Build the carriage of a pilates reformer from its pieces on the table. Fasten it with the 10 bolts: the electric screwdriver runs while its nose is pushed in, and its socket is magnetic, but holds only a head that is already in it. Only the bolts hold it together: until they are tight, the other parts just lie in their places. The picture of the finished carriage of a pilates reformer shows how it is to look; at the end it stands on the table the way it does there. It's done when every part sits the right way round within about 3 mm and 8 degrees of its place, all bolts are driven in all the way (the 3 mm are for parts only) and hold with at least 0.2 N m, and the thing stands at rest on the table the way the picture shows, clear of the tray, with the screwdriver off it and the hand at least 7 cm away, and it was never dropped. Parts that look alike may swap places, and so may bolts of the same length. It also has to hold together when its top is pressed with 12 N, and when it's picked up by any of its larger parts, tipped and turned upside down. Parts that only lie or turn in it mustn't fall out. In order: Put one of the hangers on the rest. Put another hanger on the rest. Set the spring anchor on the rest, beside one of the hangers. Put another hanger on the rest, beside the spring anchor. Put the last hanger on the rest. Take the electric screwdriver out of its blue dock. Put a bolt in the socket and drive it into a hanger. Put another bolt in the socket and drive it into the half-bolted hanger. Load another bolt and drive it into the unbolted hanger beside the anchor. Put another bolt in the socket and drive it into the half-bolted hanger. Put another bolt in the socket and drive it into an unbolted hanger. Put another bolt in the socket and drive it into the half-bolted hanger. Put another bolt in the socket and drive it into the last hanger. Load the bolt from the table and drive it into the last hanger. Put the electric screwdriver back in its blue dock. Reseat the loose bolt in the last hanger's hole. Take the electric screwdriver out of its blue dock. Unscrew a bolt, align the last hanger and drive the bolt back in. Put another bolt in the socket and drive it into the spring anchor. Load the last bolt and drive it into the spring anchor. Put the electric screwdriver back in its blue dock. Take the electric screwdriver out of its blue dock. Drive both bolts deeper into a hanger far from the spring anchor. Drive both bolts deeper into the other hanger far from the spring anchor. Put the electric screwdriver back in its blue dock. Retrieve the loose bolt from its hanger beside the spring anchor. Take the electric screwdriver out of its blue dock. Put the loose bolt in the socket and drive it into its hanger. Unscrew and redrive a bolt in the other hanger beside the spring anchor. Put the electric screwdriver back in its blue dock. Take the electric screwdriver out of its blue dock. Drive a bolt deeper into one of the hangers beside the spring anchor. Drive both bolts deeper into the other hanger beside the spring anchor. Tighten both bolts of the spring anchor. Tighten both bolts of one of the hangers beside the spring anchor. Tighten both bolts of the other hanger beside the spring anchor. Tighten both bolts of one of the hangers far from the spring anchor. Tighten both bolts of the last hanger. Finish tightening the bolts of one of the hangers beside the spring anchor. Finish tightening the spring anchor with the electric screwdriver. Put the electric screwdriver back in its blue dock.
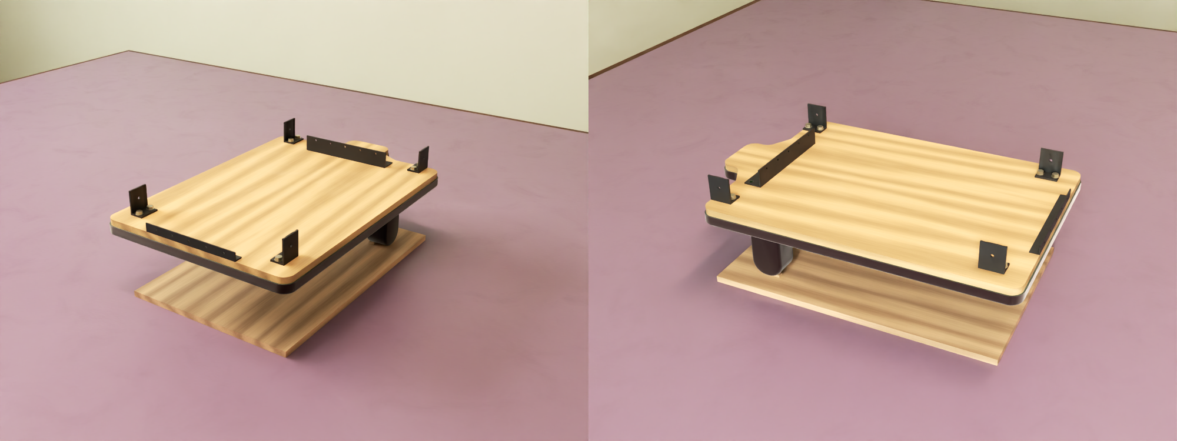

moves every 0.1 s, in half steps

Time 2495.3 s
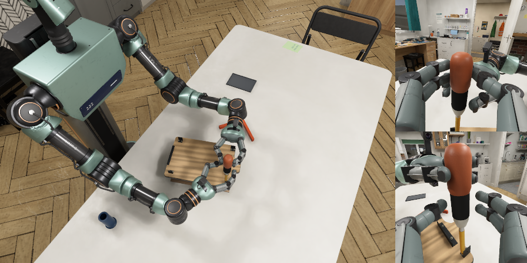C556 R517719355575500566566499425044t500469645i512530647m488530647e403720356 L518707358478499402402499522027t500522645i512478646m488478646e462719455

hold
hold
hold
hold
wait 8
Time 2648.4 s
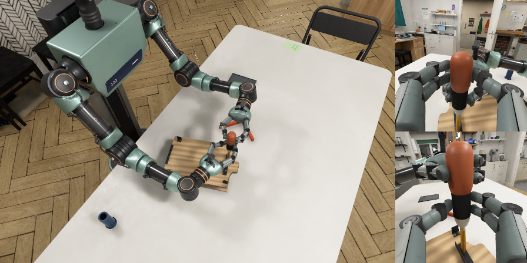C556 R521721381567501574574502433023t500481644i512520646m488520646e414721380 L523709383465501406406497535027t500522645i512478646m488478646e477719480

hold
hold
hold
hold
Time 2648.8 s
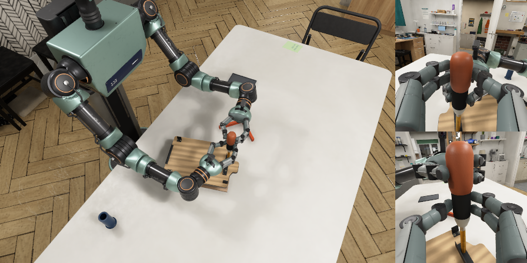C556 R521721381567501574574502433023t500481644i512520646m488520646e414721380 L523709383465502406406497535027t500522645i512478646m488478646e477719480

hold
hold
hold
hold
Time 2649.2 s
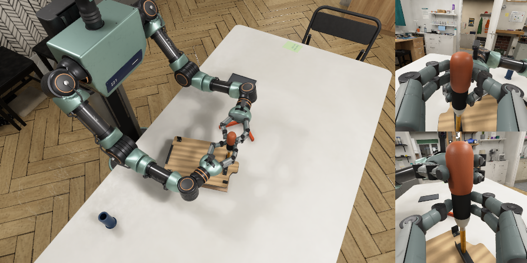C556 R521722381567501574574502433023t500481644i512520646m488520646e414721380 L523709383465502406406497535027t500522645i512478646m488478646e477719480

hold
hold
hold
hold
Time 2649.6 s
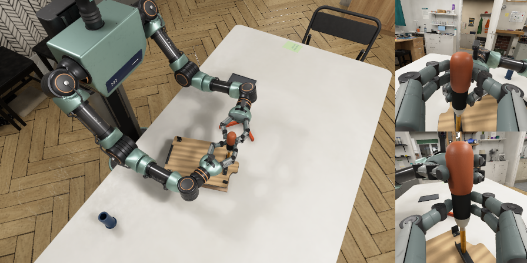C556 R521722381567501574574502433023t500481644i512520646m488520646e414721380 L523709383465502406406497535027t500522645i512478646m488478646e477719480

hold
hold
hold
hold
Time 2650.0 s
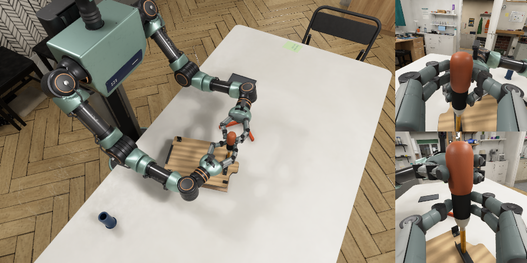C556 R521721381567501574574502433023t500481644i512520646m488520646e414721380 L523709383465501406406497535027t500522645i512478646m488478646e477719480

hold
hold
hold
hold
hold
hold
hold
Lm500525490
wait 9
R497500500 L500502503
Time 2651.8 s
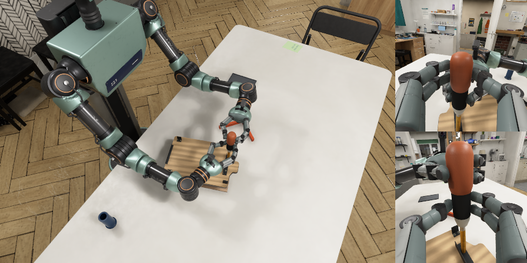C556 R521721381567501574574502433023t500481644i512520646m488520646e414721380 L523709383465502406406497535027t500522645i512478646m488478646e477719480

R497506500 L500506503
R497508500 L498508501
R497510500501500502500 L498512501
R497508500
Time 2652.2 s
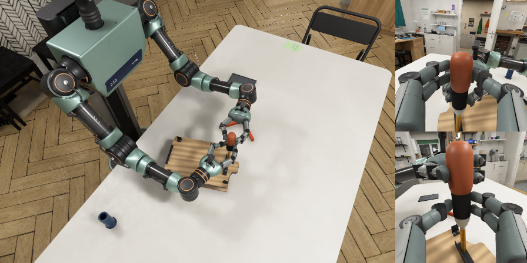C556 R521723381567501574574502433023t500481644i512520646m488520646e415721380 L523710383465501406406497535027t500522645i512478646m488478646e477719480

hold
hold
hold
R498502501
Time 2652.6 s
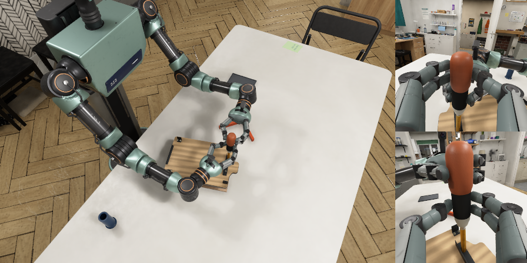C556 R521723381567501574574502433023t500481644i512520646m488520646e415721380 L523711383465501406406497535027t500522645i512478646m488478646e477719480

hold
R498496501 L500498503
R498492501 L498494501
R498490501 L500492503
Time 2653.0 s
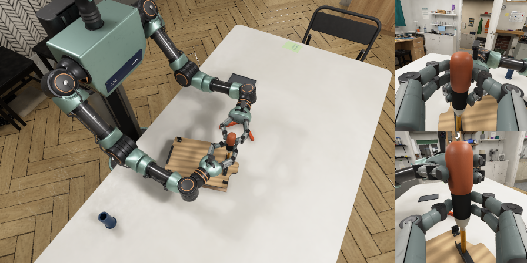C556 R521723381567501574574503433023t500481644i512520646m488520646e415721380 L523710383465501406406497535027t500522645i512478646m488478646e477719480

R498490501 L498492504
hold
hold
hold
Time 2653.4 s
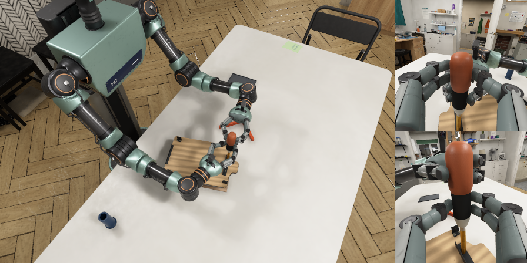C556 R521722381567502574574503433023t500480644i512520646m488520646e414721380 L523710383465502406406497535027t500522645i512478646m488478646e477719480

hold
hold
hold
hold
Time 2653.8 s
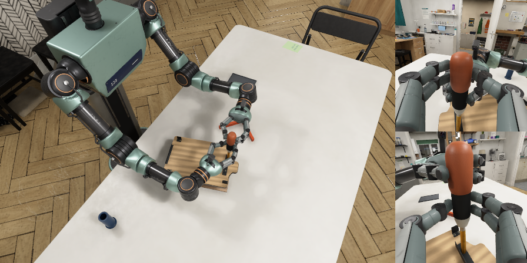C556 R521722381567501574574503433023t500480644i512520646m488520646e414721380 L523710383465501406406497535027t500522645i512478646m488478646e477719480

Rt500528486i500477491m500475490
R497496500499494498500t500513495i500489497m500488497 L497498502500496500500
R499494498499488498500t500499500i500501500m500501500 L497496502500490500500
R500494500500488500500t500498500i500502500m500502500 L497496502500488500500
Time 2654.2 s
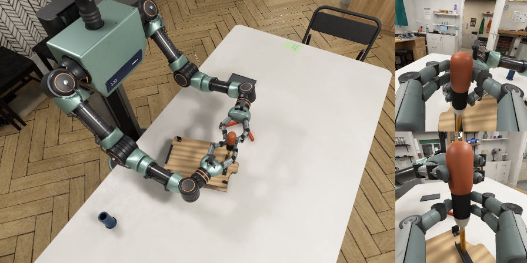C556 R521722381564501577577502436025t500479645i512521646m488520646e416720379 L523709383468502405405497532027t500522645i512478646m488478646e475720481

Rt500498500i500503500m500503500 L497496502
Rt500498500i500504500m500504500 L497494502
R497496502t500493500i500507500m500507500
R497496502t500492500
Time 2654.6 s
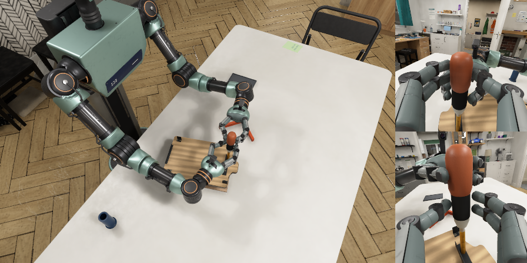C556 R521721381562501579579502438033t500475645i512525646m488525646e418718378 L523709383471502404404496529027t500522645i512478646m488478646e474721481

R497496502m500505500 L497492502
R497496502i500502500 L497490502499500498500
R497494502
R497492502 L498490501
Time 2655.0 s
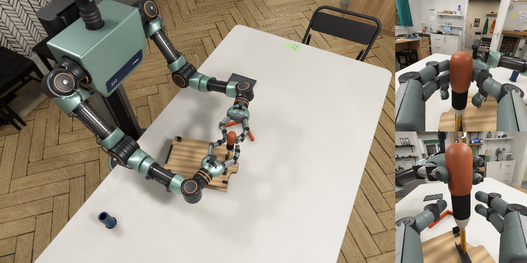C556 R521721381562501579579502438044t500469645i512529646m488530646e417718378 L523708383471501404404497529027t500522645i512478646m488478646e474721481

R497492502 L498494501
R498492501500502500500 L498492501500502500500
R498492501500506500500 L498492501500506500500
R497492502500508500500 L500492503500508500500
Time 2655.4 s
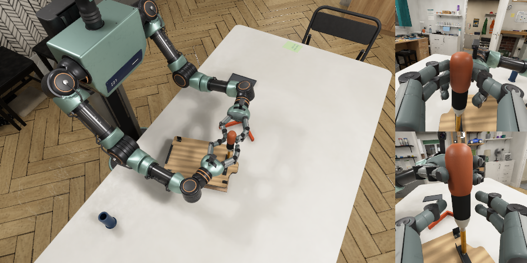C556 R521719381563501577577503437044t500469645i512529646m488530646e417719378 L523708383469502405405497531027t500522645i512478646m488478646e475720481

R497492502500508500500 L500490503500508500500
R497494502500506500500 L500492503500506500500
L498494501
hold
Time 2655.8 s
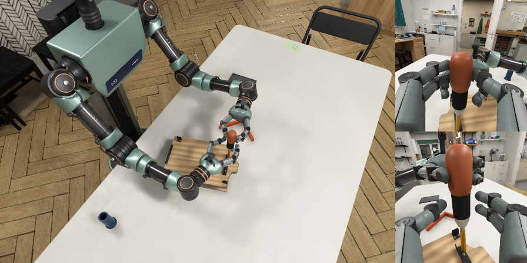C556 R521719381567502575575503433044t500469645i512529646m488530646e415721380 L523707383465502406406497535027t500522645i512478646m488478646e477718480

hold
L497496502
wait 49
R497498500 L497496500
R495498496 L496496495
